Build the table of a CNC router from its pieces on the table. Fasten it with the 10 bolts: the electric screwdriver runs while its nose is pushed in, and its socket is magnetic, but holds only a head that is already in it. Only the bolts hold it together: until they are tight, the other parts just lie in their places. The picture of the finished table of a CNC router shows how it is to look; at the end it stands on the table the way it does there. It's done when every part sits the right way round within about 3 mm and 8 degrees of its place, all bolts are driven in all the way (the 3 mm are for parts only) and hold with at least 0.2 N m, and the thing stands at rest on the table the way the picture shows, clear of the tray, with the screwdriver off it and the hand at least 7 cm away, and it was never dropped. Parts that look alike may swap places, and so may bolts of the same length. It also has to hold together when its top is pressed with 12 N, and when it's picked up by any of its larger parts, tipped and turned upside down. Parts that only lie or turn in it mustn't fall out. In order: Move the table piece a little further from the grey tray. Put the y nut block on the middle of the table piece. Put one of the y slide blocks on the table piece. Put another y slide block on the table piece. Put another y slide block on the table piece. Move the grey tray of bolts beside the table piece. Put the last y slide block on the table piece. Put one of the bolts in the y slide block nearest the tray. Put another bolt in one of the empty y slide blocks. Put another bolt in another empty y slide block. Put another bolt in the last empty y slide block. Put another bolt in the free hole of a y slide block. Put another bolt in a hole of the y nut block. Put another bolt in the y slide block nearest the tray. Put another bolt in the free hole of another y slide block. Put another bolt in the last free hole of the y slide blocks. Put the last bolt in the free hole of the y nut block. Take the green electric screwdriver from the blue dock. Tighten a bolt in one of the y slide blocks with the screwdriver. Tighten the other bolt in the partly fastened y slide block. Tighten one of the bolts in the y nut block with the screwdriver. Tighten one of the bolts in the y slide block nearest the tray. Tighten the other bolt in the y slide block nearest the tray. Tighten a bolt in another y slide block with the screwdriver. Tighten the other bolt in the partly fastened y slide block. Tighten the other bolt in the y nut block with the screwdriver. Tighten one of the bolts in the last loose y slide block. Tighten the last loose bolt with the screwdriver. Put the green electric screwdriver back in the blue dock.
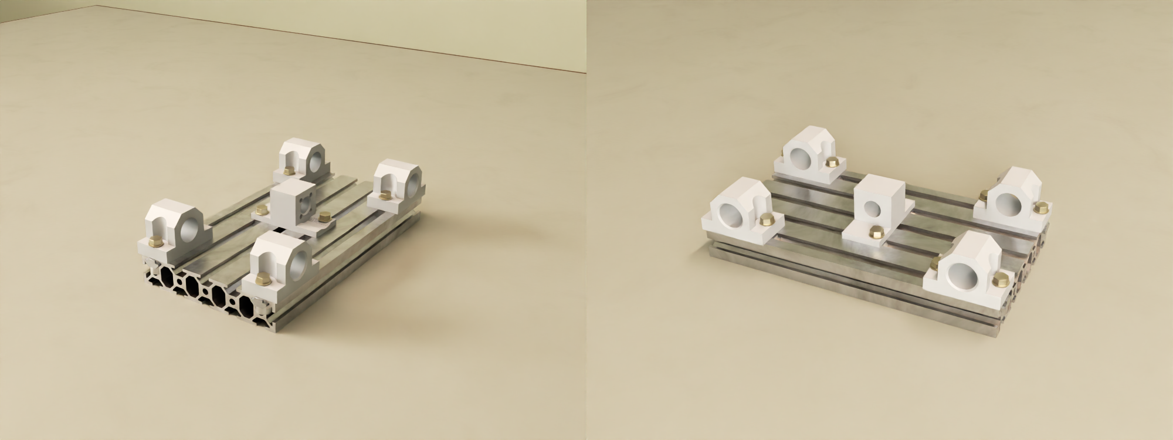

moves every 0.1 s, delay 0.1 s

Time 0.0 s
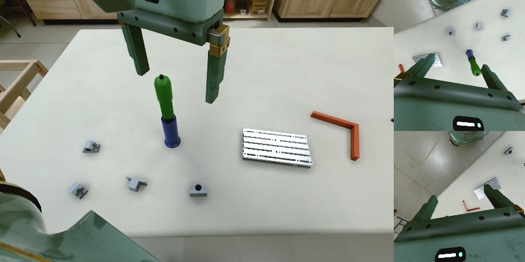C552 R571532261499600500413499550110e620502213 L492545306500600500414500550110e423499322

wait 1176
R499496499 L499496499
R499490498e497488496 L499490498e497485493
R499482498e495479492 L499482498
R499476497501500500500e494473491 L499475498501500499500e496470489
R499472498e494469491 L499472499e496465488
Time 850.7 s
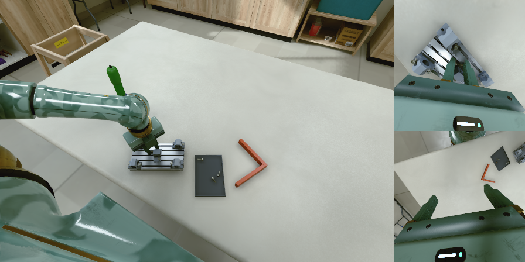C552 R578536275499600501412499548110e621500219 L461644341506600506579491560020e396559313

hold
hold
hold
hold
hold
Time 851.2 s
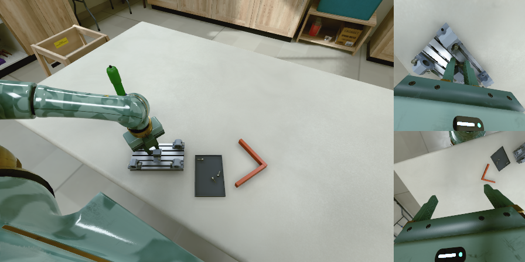C552 R578536275499600501412499548110e621500219 L461644341506600506579491560020e396559313

hold
hold
hold
hold
hold
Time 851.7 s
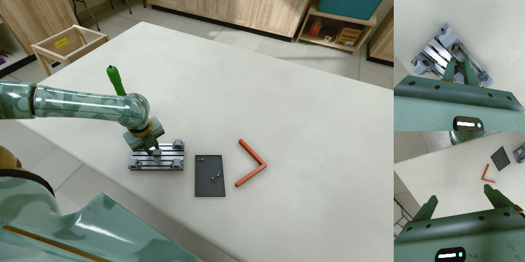C552 R578536275499600501412499548110e621500219 L461644341506600506579491560020e396559313

hold
hold
hold
hold
hold
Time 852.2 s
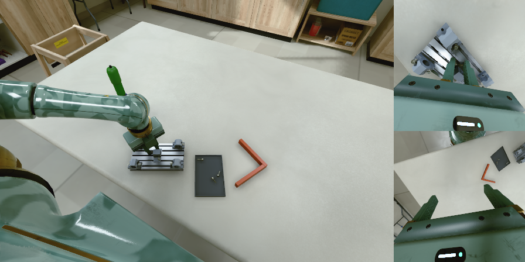C552 R578536275499600501412499548110e621500219 L461644341506600506579491560020e396559313

hold
hold
hold
hold
hold
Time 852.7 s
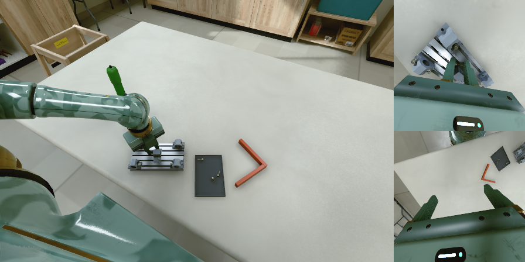C552 R578536275499600501412499548110e621500219 L461644341506600506579491560020e396559313

hold
hold
hold
hold
hold
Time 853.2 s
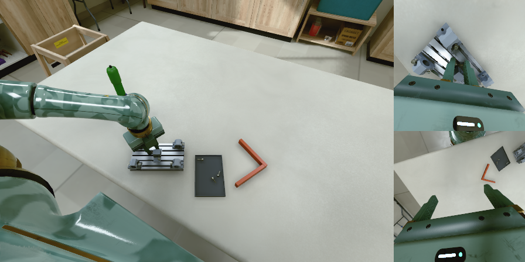C552 R578536275499600501412499548110e621500219 L461644341506600506579491560020e396559313

hold
hold
hold
hold
hold
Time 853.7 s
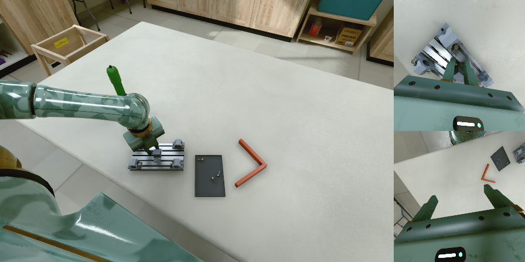C552 R578536275499600501412499548110e621500219 L461644341506600506579491560020e396559313

hold
hold
L500497500
L500490500
L499482500
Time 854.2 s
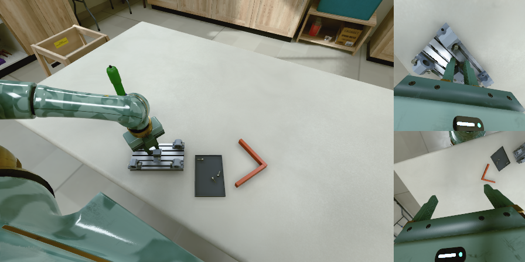C552 R578536275499600501412499548110e621500219 L461643341506600506579491560020e395559313

L499476499
L504476497
L518482494499500501500e509499509
L531490491498500501500
L539497489498500502500
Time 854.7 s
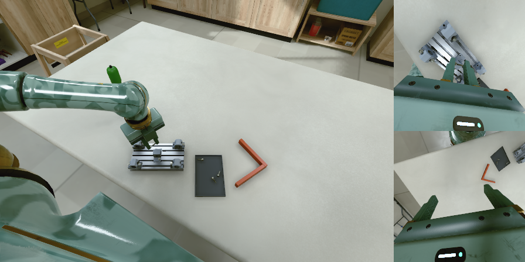C552 R578536275500600501412499548110e621500219 L464633339506600506579492560020e395556314

L541501486498500502500
L541499485
L541498484499500501500
L541498485498500502500
L542499485498500502500
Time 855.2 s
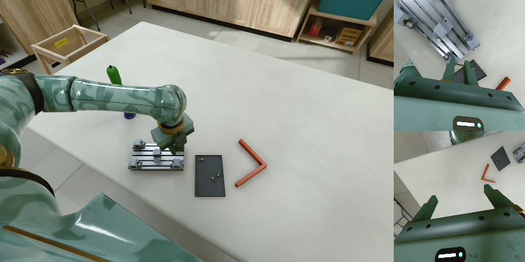C552 R578536275500600501412499548110e621500219 L486632333503600503579496561020e413565323

L543499487498500501500
L540503489499500501500
L531511491499500501500
L521517494
L510522497
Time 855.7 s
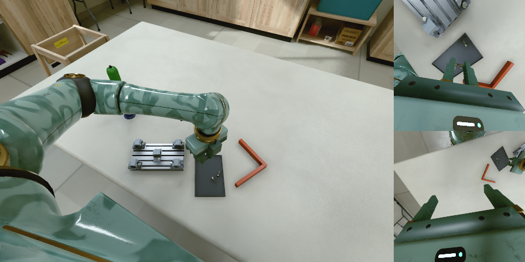C552 R578537275500600501412499548110e621500219 L508635326499600500579501561020e438573328

L503524499
L499523499
L498519499
L499513499
L499508499
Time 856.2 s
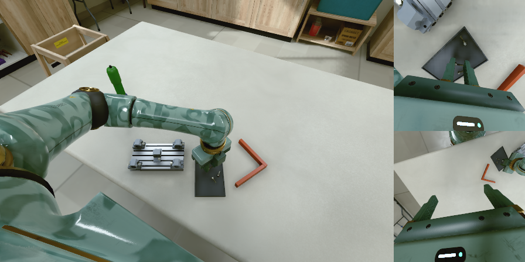C552 R578536275499600501412499548110e621500219 L510647326499600500579501561020e439579325

hold
hold
hold
L500500500
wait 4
L499499500500500501515
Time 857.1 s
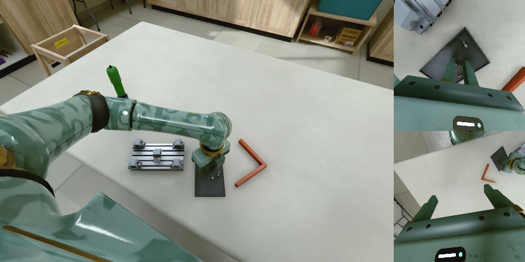C552 R578536275499600501412499548110e621500219 L510649326499600500579501561020e439579324

L499499500500500501507
hold
hold
hold
hold
L500500499
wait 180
L500499500
L499493500
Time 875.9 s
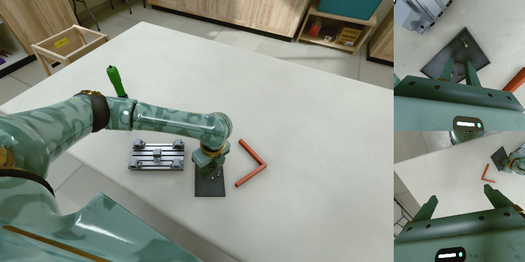C552 R578536275499600501412499548110e621500219 L510649326499600500579501561027e439579324

L499485500500499499500
L500484500500492495500
L501487499500484492500
L502490499500478489500
L502491500500475488500
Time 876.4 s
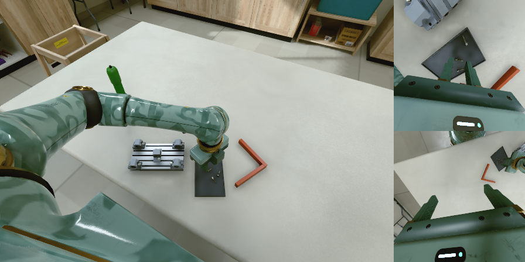C552 R578537275499600501412499548110e621500219 L509643326505600500571496570027e435577325

L502491499499474488500
L501492498499474488486
L501493498499474487500
L501493499498474487500
L501494498497474487500
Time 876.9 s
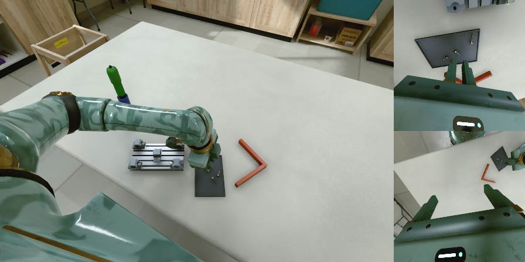C552 R578537275499600501412499548110e621500219 L510638325526596508527484595013e424578321

L501493498497474487500
L500493498498474487500
L500495499498474487500
L500497499497474487500
L500499500497475487500
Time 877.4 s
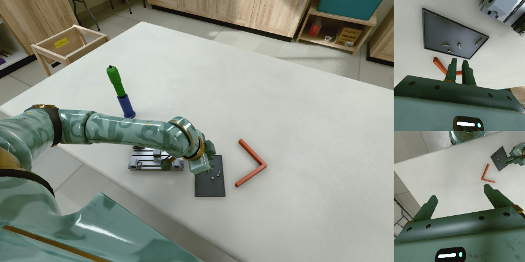C552 R578536275499600501412499548110e621500219 L510635324543587524469490594013e415583313

L499503500498478488500
L499507500499482490500
L499510500499489494500
L499513500
L500509500
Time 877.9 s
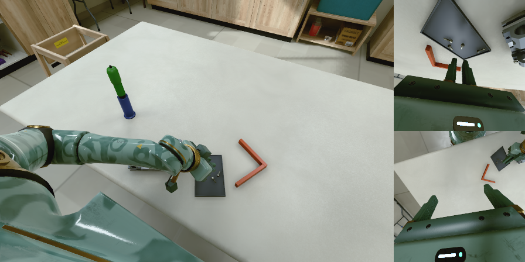C552 R578536275499600501412499548110e621500219 L510639324547580536440500580013e413589305

hold
hold
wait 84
L500502499
L500510499
L500517500501501500500
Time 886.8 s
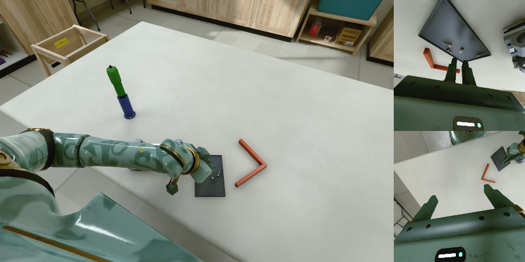C552 R578536275499600501412499548110e621500219 L510641324547581536440500580013e413589305

L500518500
L499514500
L499507500
hold
hold
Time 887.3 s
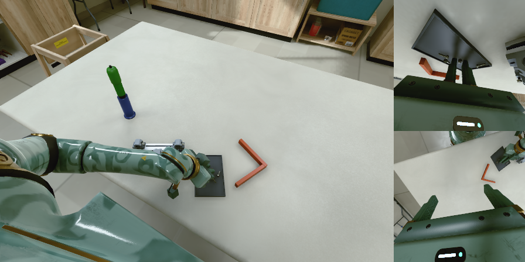C552 R578536275499600501412499548110e621500219 L510648324548580536440499580013e413591303

L500500499500500500486
hold
hold
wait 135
L500498500
L499492500
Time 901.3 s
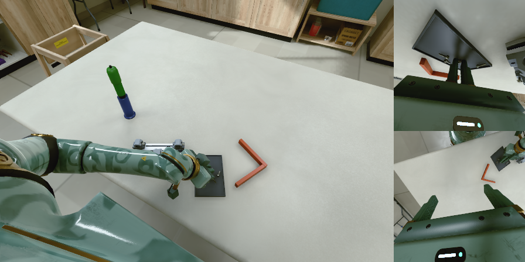C552 R578537275499600501412499548110e621500219 L510648324548580536440499580008e413591303

L499484501499500501500
L499481502497502505500
L498481502495505510500
L498484506493507517500
L498485511491509522500
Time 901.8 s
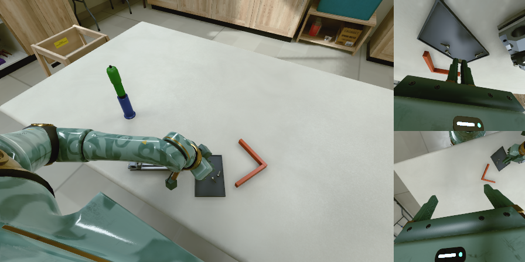C552 R578536275500600501412499548110e621500219 L509640325540587529445498583008e414588308

L498482516489511524500
L497479520489511525500
L495479519489510524500
L493481515490510524500
L488486509491511525500
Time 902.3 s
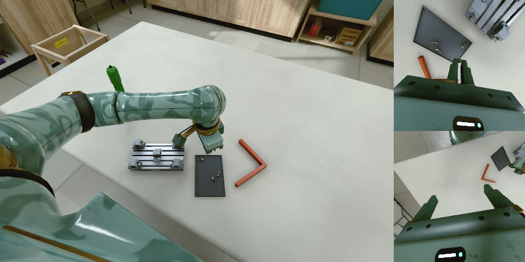C552 R578536275500600501412499548110e621500219 L507630334503600506464496593008e432579323

L482493502493511526500
L474501492494510526500
L469508484495510526500
L470511481495510526500
L474512482495510525500
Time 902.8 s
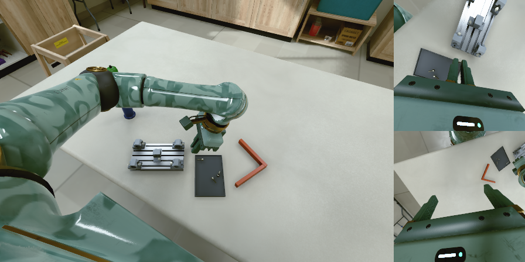C552 R578536275500600501412499548110e621500219 L494629331457590497485496599008e446568331

L480512488496508522500e530489502
L487512493497506517500
L494513497499504510500e520499497
L498515498
L500509500500500500500
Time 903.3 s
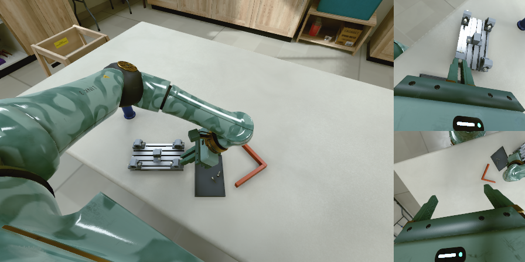C552 R578537275499600501412499548110e621500219 L487636326431573499498500600008e460565331

hold
hold
L499500499
hold
hold
hold
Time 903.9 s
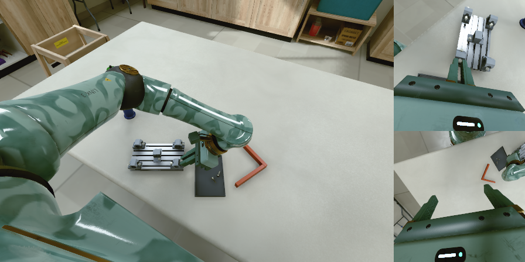C552 R578537275499600501412499548110e621500219 L487638326432573498497500600008e460567330

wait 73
L500500500
L500501500
L500503500
L500504500
L499504500
L499503500
L499502500
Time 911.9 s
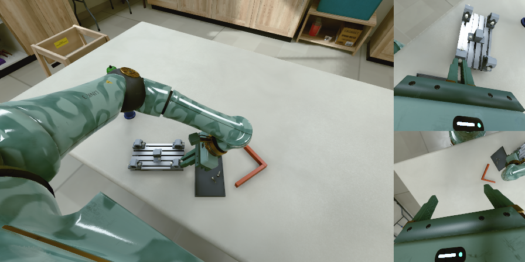C552 R578537275499600501412499548110e621500219 L487640326432573498497500600008e460569330

L500502499
hold
L500500500
hold
hold
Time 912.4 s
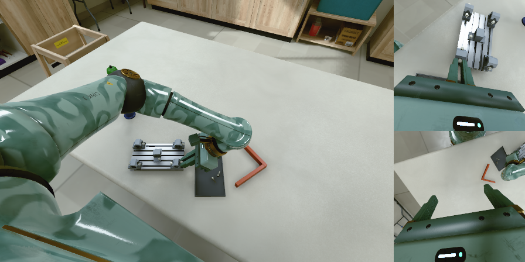C552 R578537275499600501412499548110e621500219 L487640326431573498497500600008e460569330

hold
L500499499
hold
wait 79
L499499499
L499498499
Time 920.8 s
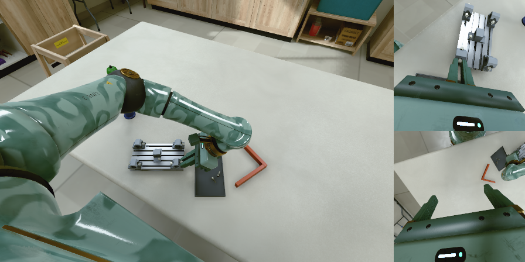C552 R578537275499600501412499548110e621500219 L487640326432573498497500600008e460569330

hold
L500499500
hold
L501500501
L501501501
hold
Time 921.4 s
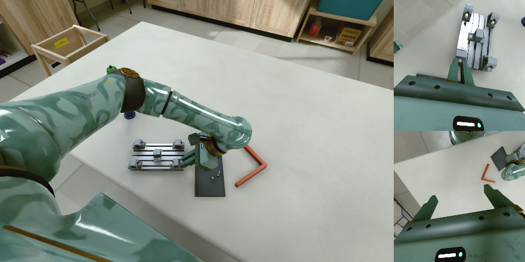C552 R578537275499600501412499548110e621500219 L487640326432573498497500600008e460568330

L499500499
hold
L499500499
hold
hold
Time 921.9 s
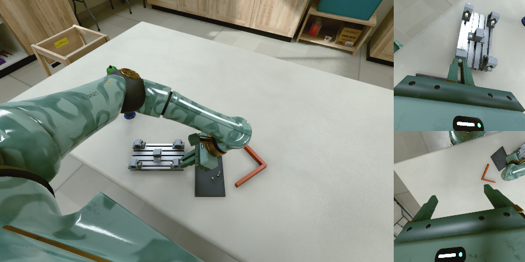C552 R578537275499600501412499548110e621500219 L487640326432573498497500600008e460569330

L501500500
L501500501
hold
L499500501
L499500500
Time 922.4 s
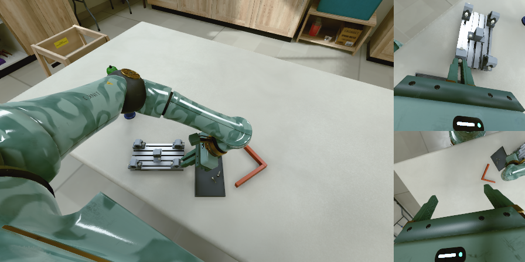C552 R578537275499600501412499548110e621500219 L487640327432573498497500600008e460569330

L500501499
hold
L500501499
L500501498
L500501498
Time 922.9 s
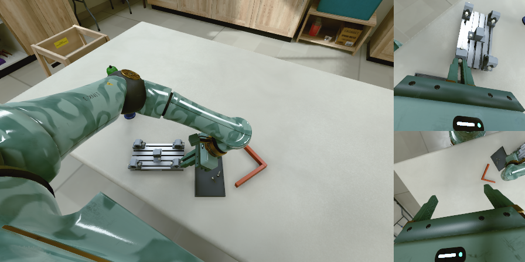C552 R578537275499600501412499548110e621500219 L487641327432573498497500600008e460569329

hold
hold
hold
hold
hold
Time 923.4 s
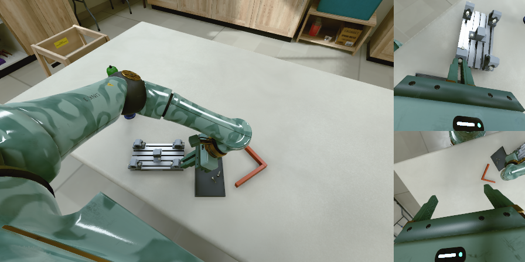C552 R578537275499600501412499548110e621500219 L487641326432573498497500600008e461570329

hold
hold
hold
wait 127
L499500499500500500514
L499500499500500500509
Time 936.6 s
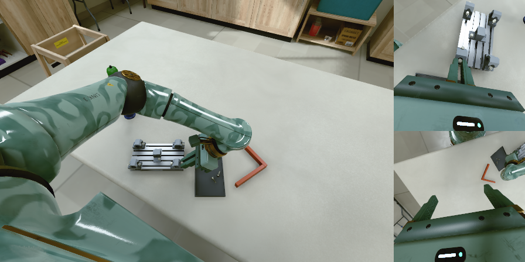C552 R578537275499600501412499548110e621500219 L487641326432573498497500600008e461570329

hold
hold
hold
hold
hold
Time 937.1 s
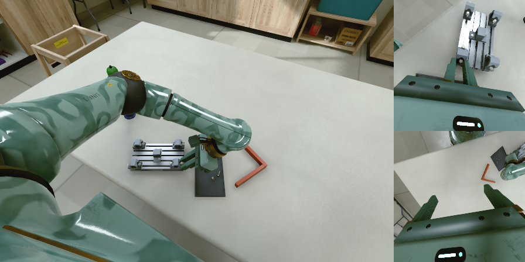C552 R578537275499600501412499548110e621500219 L487641326432573498497500600017e460570329

hold
hold
hold
hold
hold
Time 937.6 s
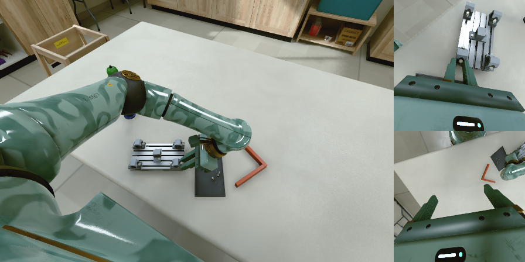C552 R578537275499600501412499548110e621500219 L487641326432573498497500600017e460570329

hold
hold
hold
hold
hold
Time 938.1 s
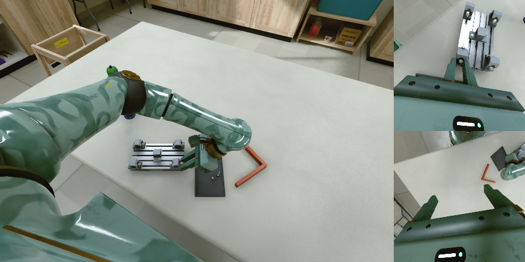C552 R578537275499600501412499548110e621500219 L487641326432573498497500600017e460570329

hold
hold
hold
hold
hold
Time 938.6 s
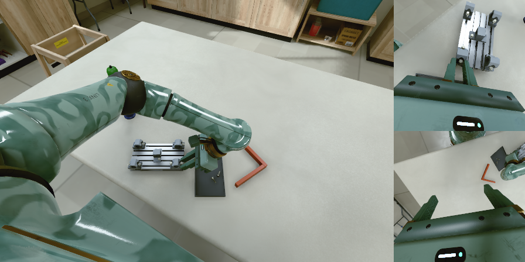C552 R578537275499600501412499548110e621500219 L487641326432573498497500600017e460570329

hold
hold
hold
hold
hold
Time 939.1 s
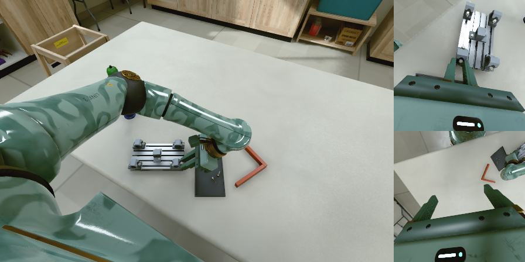C552 R578537275499600501412499548110e621500219 L487641326432573498497500600017e460570329

hold
hold
hold
hold
hold
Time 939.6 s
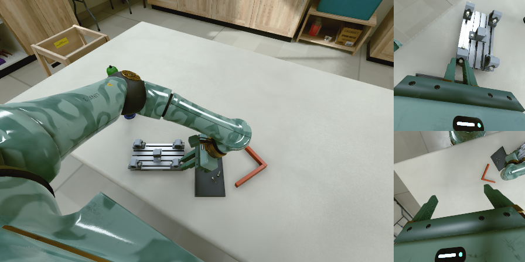C552 R578537275499600501412499548110e621500219 L487641326432573498497500600017e460570329

hold
hold
hold
hold
hold
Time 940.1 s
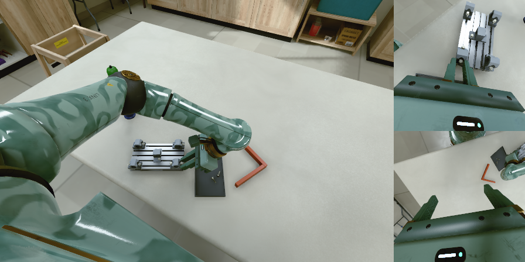C552 R578537275499600501412499548110e621500219 L487641326432573498497500600017e460570329

hold
hold
hold
hold
hold
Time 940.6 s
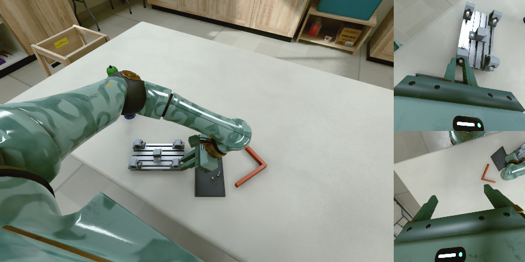C552 R578537275499600501412499548110e621500219 L487641326432573498497500600017e460570329

hold
hold
L501496500
L504489500
L506485500502500497500
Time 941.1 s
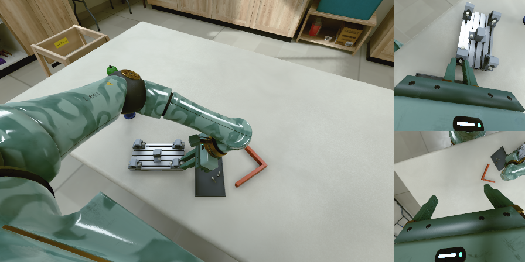C552 R578537275499600501412499548110e621500219 L488640326432573498497500600017e461569329

L507488500506499490500
L507492501511499483500
L508496503513500478500
L508498504513502476500e461510498
L509499505513505475500
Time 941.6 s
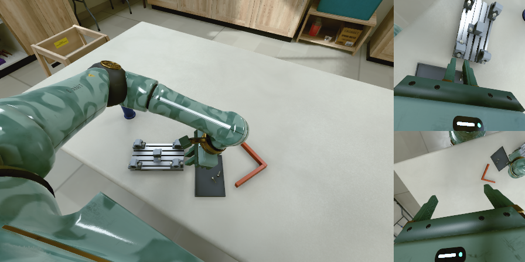C552 R578537275499600501412499548110e621500219 L492636327454588512495484599017e452566332

L509498505512508475500
L509497505511512475500
L509497504511515476496
L509497504511516478500
L510496504511518479500
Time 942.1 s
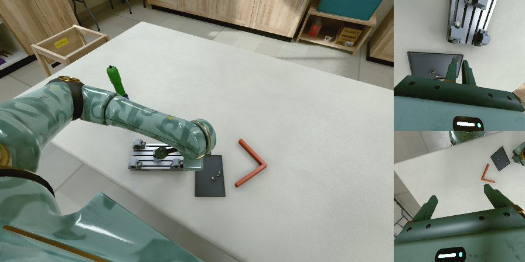C552 R578537275499600501412499548110e621500219 L497635330506592539503461592013e425572325

L509496503510521480500
L509496501510522482500
L509496501510523483500
L508496501510524484500
L507497500510525486500
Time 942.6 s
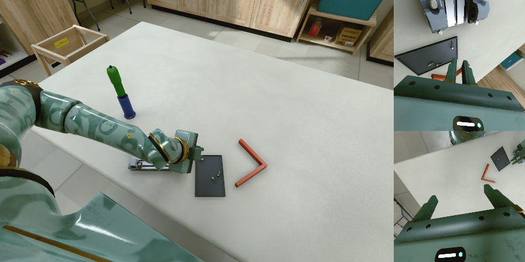C552 R578537275499600501412499548110e621500219 L503632332552574543522440577013e407568318

L506497499510525487500
L505498499510526488500
L504498498510527490500
L504498497510527492500
L504498498510527493500
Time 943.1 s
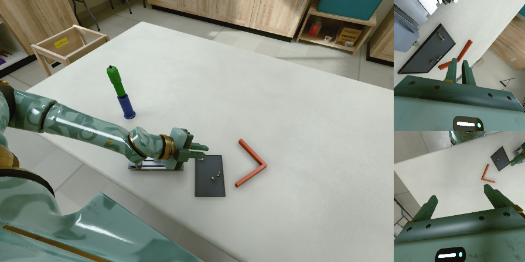C552 R578537275499600501412499548110e621500219 L506630331581554522539421548013e400564315

L503499498511527494500
L502500497511528495500
L502500497511528496500e506510499
L502499497510527498500
L501500496511527499500
